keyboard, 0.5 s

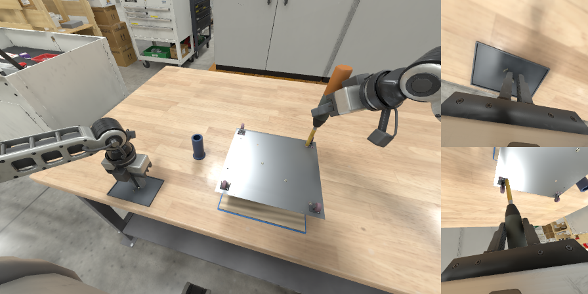R 263 263 383, -19 74 65, -96 0 -28, 34. L -257 485 310, 0 100 0, 99 0 -14, 11. Base. Head 16 46. Camera 507, 0 72 70, 100 0 0

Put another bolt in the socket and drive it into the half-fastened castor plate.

R> x34 L> f8
